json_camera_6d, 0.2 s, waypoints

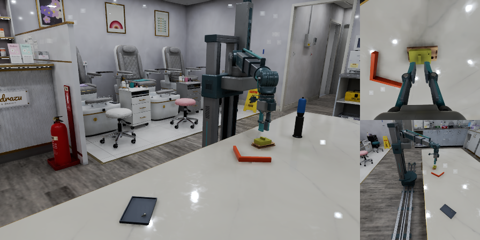R 397 36 1126, 0 97 26, 91 -11 39, 20. Base. Camera 425, 0 -96 -27
{"arm": {"position": [0.397, 0.036, 1.126], "rotation": [-0.404, -0.239, 0.883, 0.915, -0.106, 0.390], "gripper": 0.020}, "base": [0.000, 0.000, 0.000]}

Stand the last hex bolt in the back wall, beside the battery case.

{"arm": {"position": [0.396, 0.037, 1.126], "rotation": [-0.404, -0.239, 0.883, 0.915, -0.106, 0.389], "gripper": 0.020}, "base": [0.001, -0.016, 0.000]}
